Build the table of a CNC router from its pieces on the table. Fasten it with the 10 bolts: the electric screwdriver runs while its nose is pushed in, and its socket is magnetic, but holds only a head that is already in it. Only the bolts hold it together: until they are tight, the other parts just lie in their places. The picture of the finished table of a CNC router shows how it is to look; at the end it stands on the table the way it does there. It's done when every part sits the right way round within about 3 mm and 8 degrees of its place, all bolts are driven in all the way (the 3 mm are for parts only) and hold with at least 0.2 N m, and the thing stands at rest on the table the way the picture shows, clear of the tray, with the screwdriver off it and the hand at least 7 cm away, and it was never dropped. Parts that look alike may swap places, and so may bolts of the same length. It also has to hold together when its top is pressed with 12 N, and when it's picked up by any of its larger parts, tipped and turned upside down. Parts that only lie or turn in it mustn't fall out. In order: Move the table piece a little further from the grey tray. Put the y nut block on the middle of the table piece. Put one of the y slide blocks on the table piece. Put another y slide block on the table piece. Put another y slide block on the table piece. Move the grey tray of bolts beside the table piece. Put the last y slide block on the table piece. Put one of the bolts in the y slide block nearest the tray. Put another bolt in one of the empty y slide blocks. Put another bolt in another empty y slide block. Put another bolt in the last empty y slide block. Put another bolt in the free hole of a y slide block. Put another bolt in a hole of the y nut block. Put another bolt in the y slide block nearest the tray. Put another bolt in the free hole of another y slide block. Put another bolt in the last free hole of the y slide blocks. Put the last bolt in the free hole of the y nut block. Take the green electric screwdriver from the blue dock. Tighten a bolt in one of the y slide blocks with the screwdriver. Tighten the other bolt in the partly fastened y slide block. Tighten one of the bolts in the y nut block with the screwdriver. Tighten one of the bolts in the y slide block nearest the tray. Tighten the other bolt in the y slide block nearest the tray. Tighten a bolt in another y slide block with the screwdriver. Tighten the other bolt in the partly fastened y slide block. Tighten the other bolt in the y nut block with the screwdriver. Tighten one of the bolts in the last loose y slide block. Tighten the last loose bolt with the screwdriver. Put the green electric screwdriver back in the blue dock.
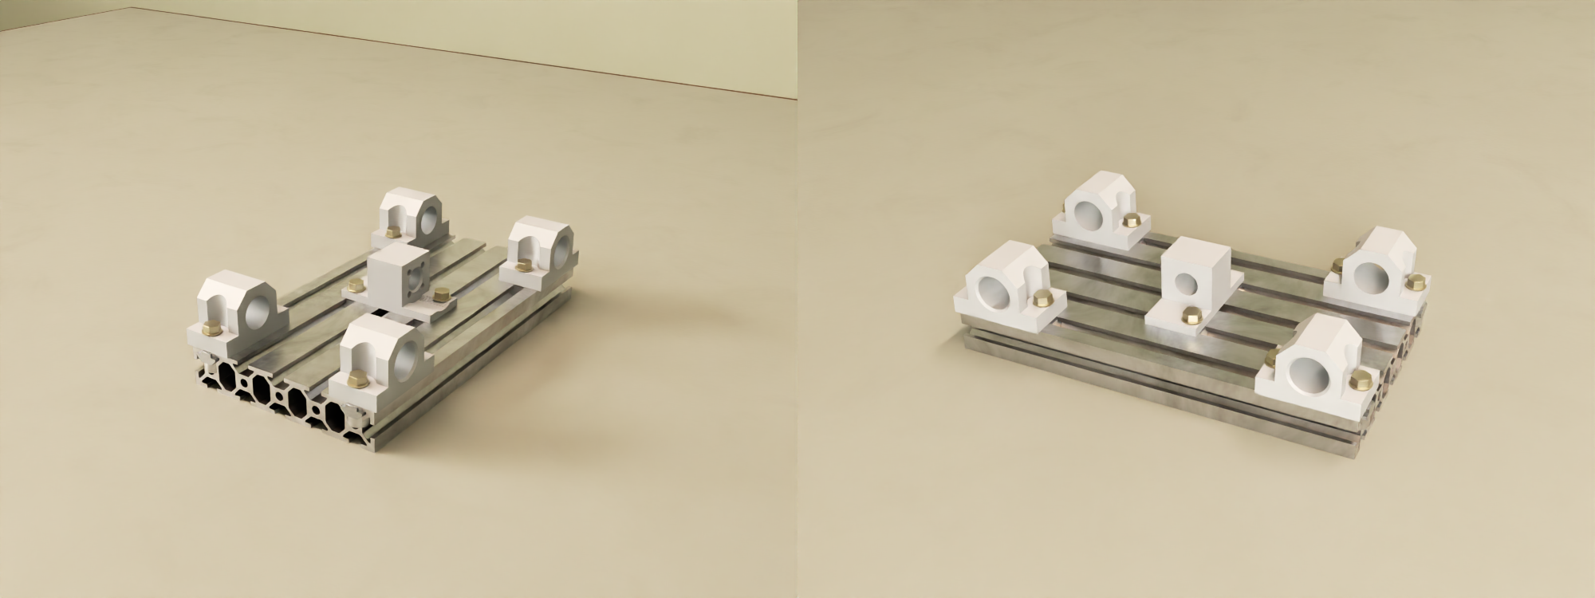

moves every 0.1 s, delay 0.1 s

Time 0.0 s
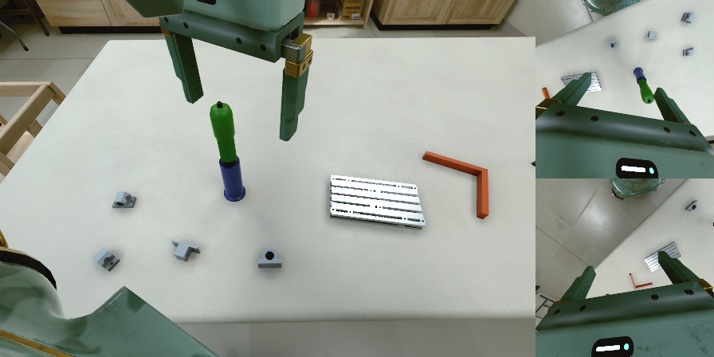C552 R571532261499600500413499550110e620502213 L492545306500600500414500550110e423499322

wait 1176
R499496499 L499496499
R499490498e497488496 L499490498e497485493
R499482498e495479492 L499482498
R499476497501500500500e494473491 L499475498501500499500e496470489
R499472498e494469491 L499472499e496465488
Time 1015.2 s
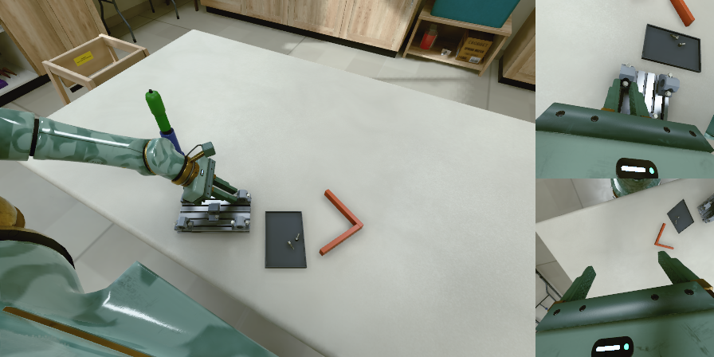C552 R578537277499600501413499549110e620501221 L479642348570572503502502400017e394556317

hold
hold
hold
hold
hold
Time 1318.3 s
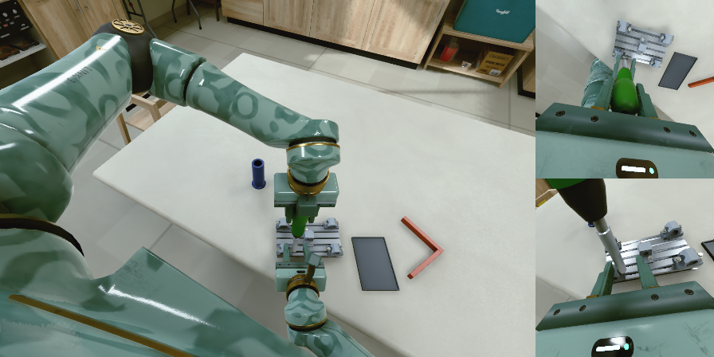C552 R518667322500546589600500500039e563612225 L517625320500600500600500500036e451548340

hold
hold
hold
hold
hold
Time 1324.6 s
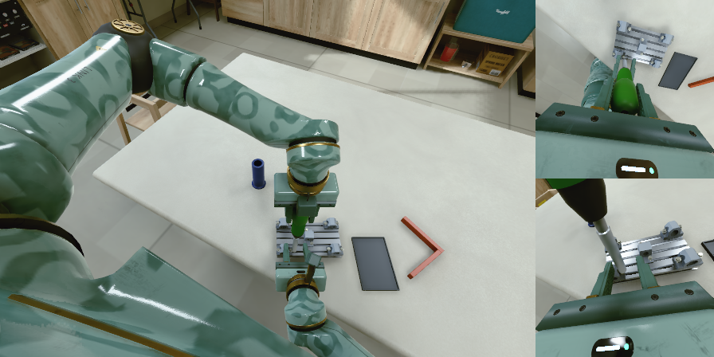C552 R518667322500546589600500500039e563612225 L517625320500600500600500500036e451548340

hold
hold
hold
hold
hold
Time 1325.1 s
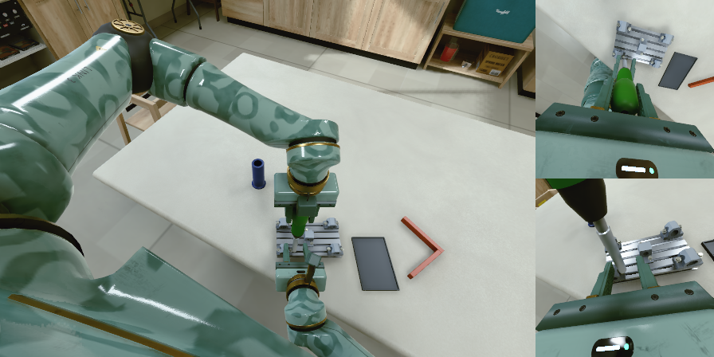C552 R518667322500546589600500500039e563612225 L517625320500600500600500500036e451548340

hold
hold
hold
hold
hold
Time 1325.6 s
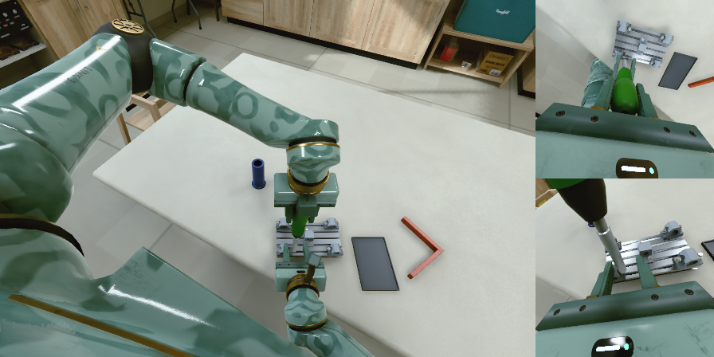C552 R518667322500546589600500500039e563612225 L517625320500600500600500500036e451548340

hold
hold
hold
hold
hold
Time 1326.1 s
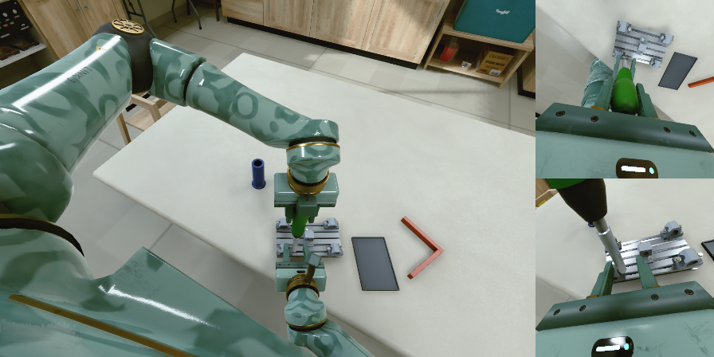C552 R518667322500546589600500500039e563612225 L517625320500600500600500500036e451548340

hold
hold
hold
hold
hold
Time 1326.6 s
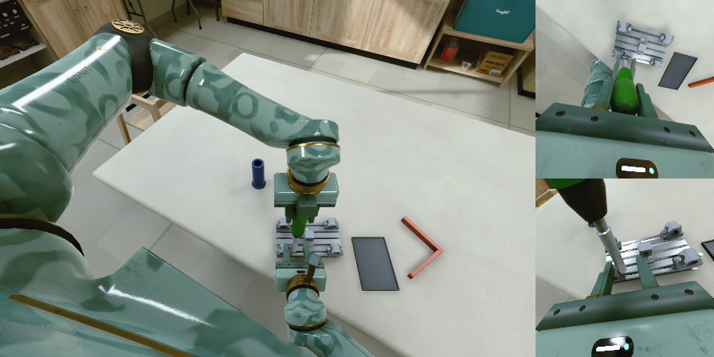C552 R518667322500546589600500500039e563612225 L517625320500600500600500500036e451548340

hold
hold
hold
hold
hold
hold
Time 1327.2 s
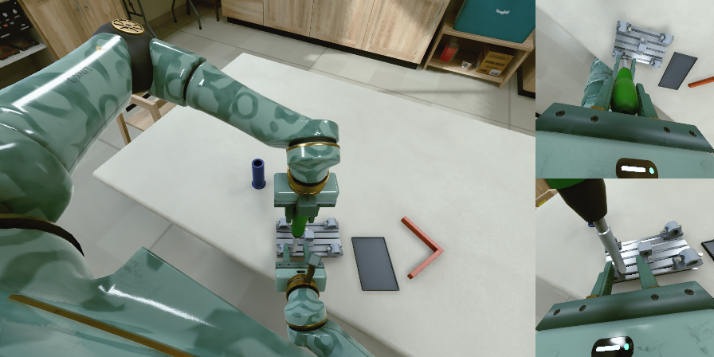C552 R518667322500546589600500500039e563612225 L517625320500600500600500500036e451548340

hold
hold
hold
hold
hold
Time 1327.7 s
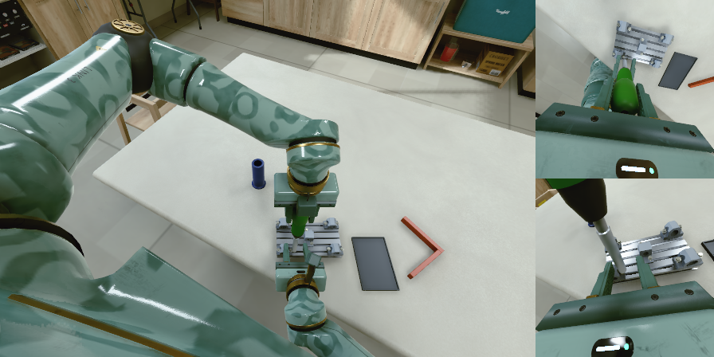C552 R518667322500546589600500500039e563612225 L517625320500600500600500500036e451548340

hold
hold
hold
hold
hold
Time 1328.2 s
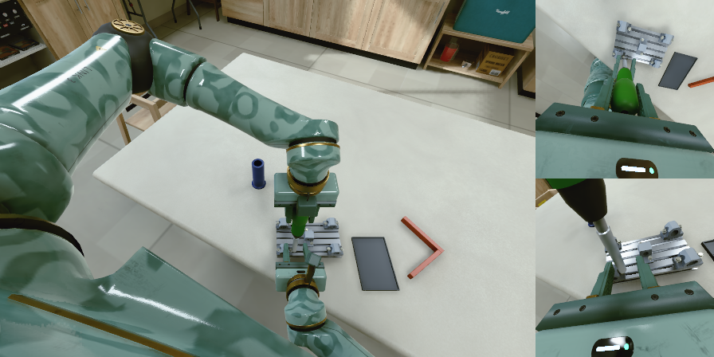C552 R518667322500546589600500500039e563612225 L517625320500600500600500500036e451548340

hold
hold
hold
hold
hold
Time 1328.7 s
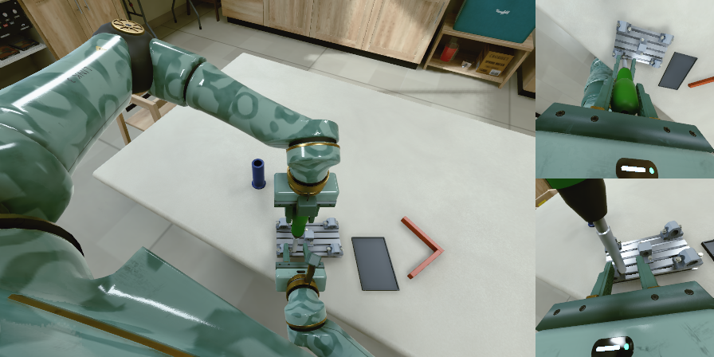C552 R518667322500546589600500500039e563612225 L517625320500600500600500500036e451548340

hold
hold
hold
hold
hold
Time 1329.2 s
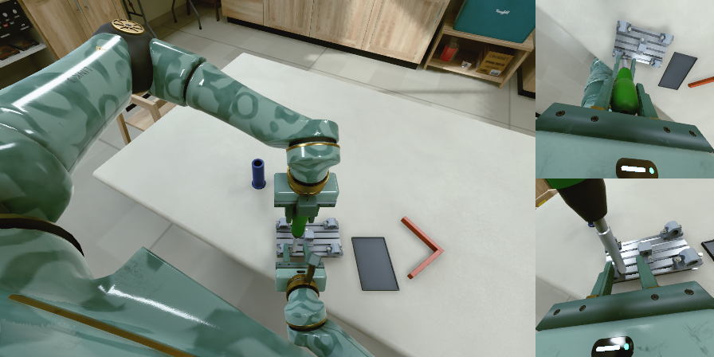C552 R518667322500546589600500500039e563612225 L517625320500600500600500500036e451548340

hold
hold
hold
hold
hold
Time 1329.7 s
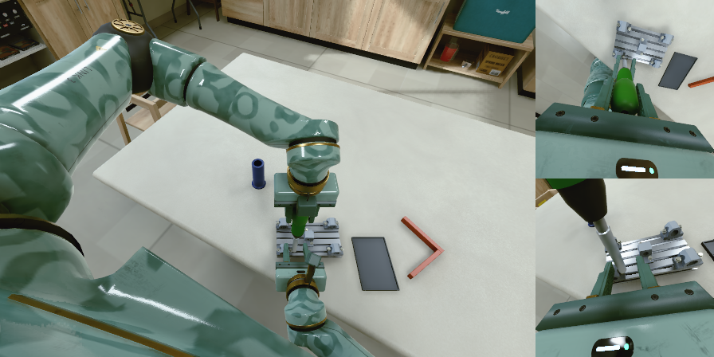C552 R518667322500546589600500500039e563612225 L517625320500600500600500500036e451548340

hold
hold
hold
hold
hold
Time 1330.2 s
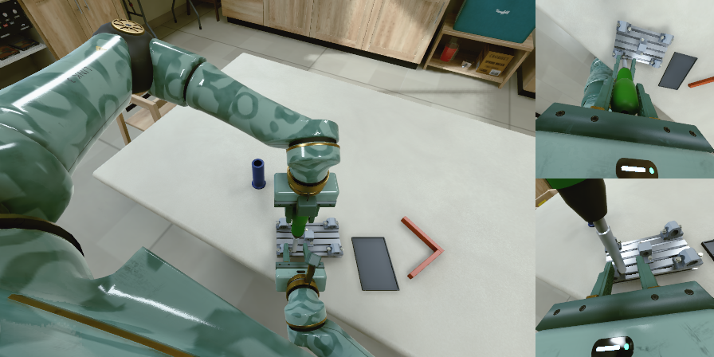C552 R518667322500546589600500500039e563612225 L517625320500600500600500500036e451548340

hold
hold
hold
hold
hold
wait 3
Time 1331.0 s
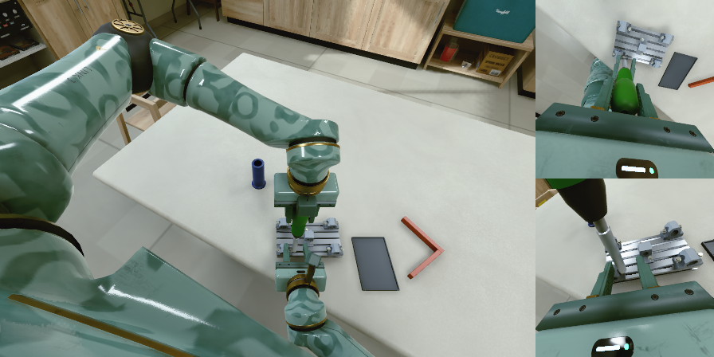C552 R518667322500546589600500500039e563612225 L517625320500600500600500500036e451548340

hold
hold
hold
hold
hold
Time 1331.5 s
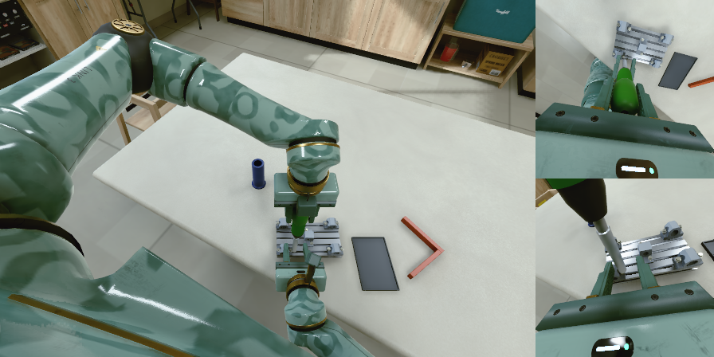C552 R518667322500546589600500500039e563612225 L517625320500600500600500500036e451548340

hold
hold
hold
hold
hold
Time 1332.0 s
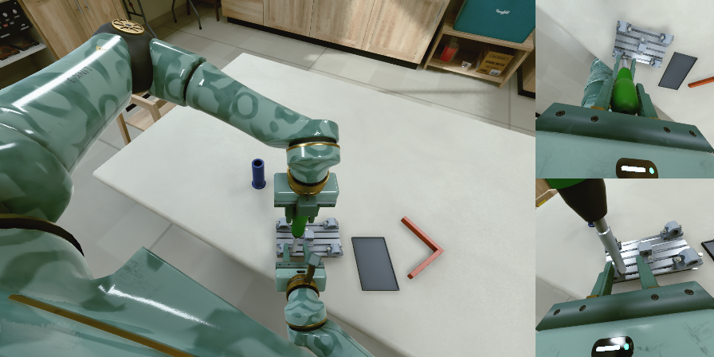C552 R518667322500546589600500500039e563612225 L517625320500600500600500500036e451548340

hold
hold
hold
hold
hold
hold
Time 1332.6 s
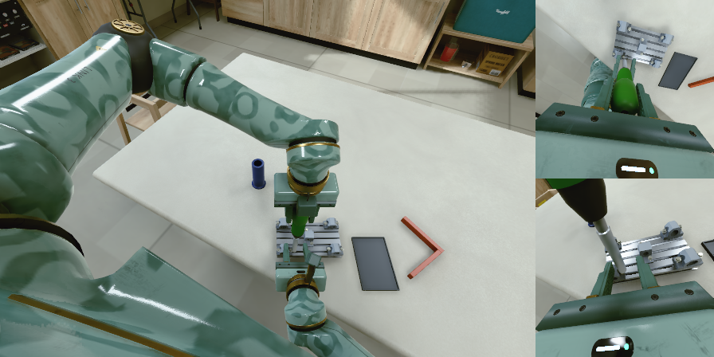C552 R518667322500546589600500500039e563612225 L517625320500600500600500500036e451548340

hold
hold
hold
hold
hold
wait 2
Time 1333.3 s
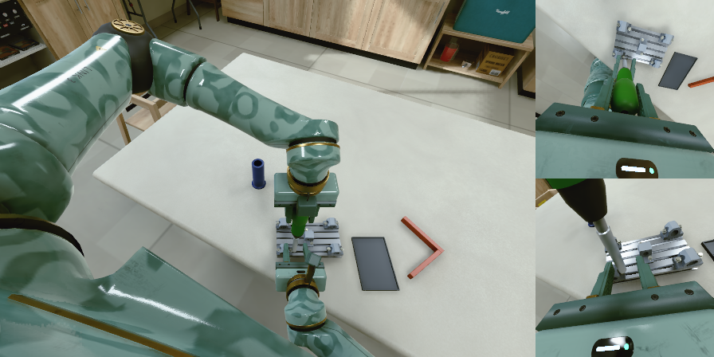C552 R518667322500546589600500500039e563612225 L517625320500600500600500500036e451548340

hold
hold
hold
hold
hold
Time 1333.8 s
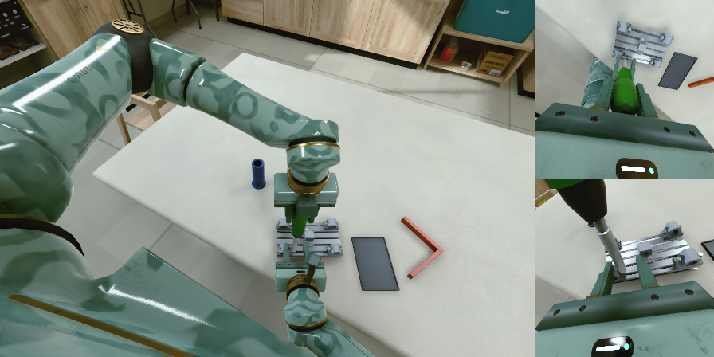C552 R518667322500546589600500500039e563612225 L517625320500600500600500500036e451548340

hold
hold
hold
hold
hold
hold
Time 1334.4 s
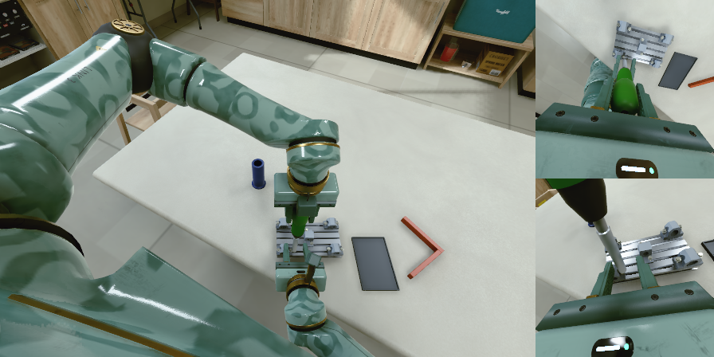C552 R518667322500546589600500500039e563612225 L517625320500600500600500500036e451548340

hold
hold
hold
hold
hold
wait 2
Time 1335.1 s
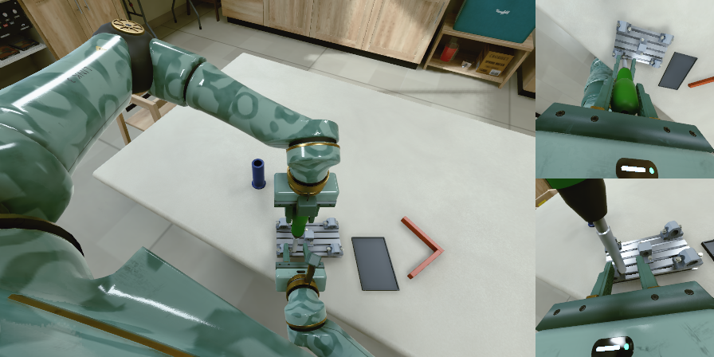C552 R518667322500546589600500500039e563612225 L517625320500600500600500500036e451548340

hold
hold
hold
hold
hold
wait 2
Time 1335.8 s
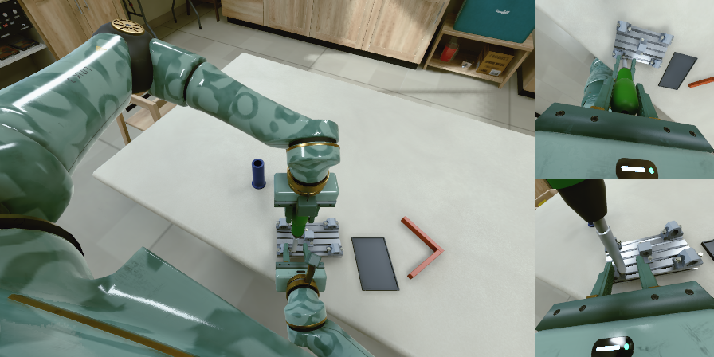C552 R518667322500546589600500500039e563612225 L517625320500600500600500500036e451548340

hold
hold
hold
hold
hold
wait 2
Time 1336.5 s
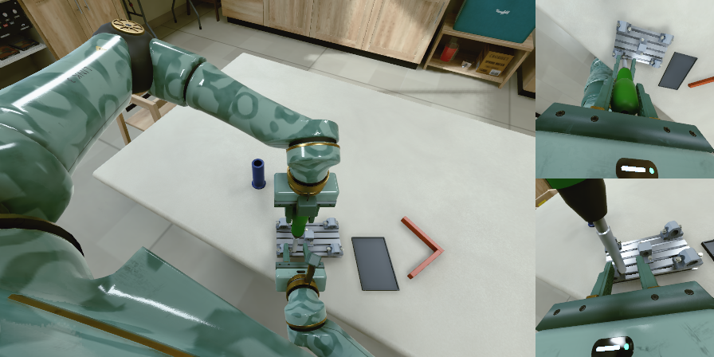C552 R518667322500546589600500500039e563612225 L517625320500600500600500500036e451548340

hold
hold
hold
hold
hold
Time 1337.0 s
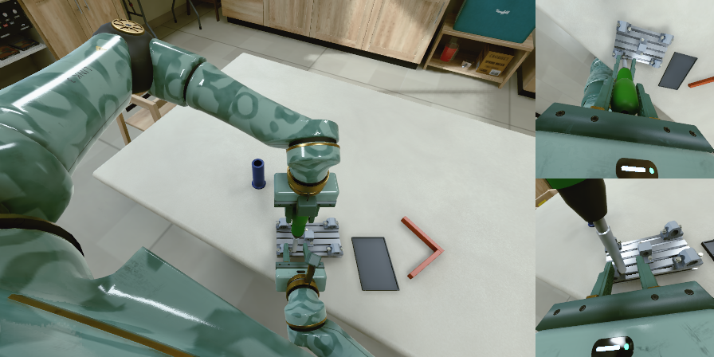C552 R518667322500546589600500500039e563612225 L517625320500600500600500500036e451548340

hold
hold
hold
hold
hold
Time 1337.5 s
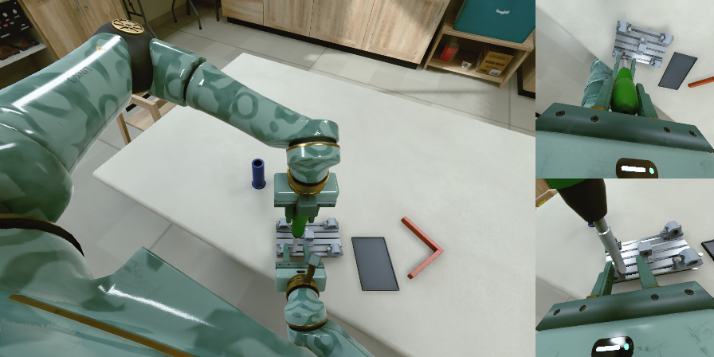C552 R518667322500546589600500500039e563612225 L517625320500600500600500500036e451548340

hold
hold
hold
hold
hold
hold
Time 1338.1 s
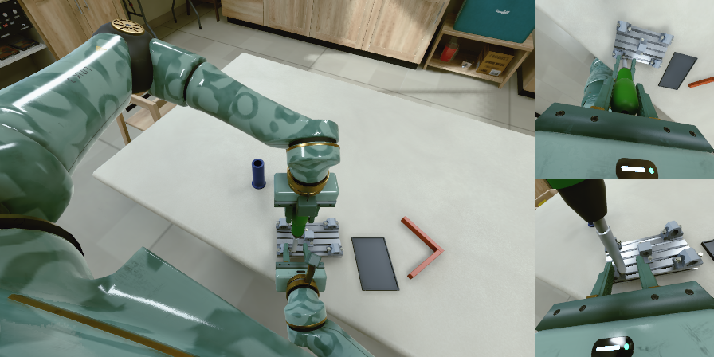C552 R518667322500546589600500500039e563612225 L517625320500600500600500500036e451548340

hold
hold
hold
hold
hold
hold
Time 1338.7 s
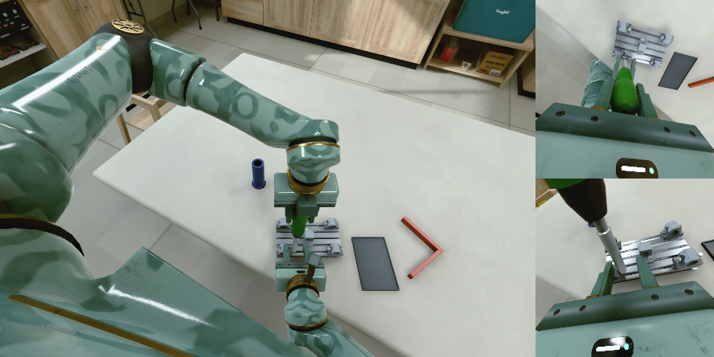C552 R518667322500546589600500500039e563612225 L517625320500600500600500500036e451548340

hold
hold
hold
hold
hold
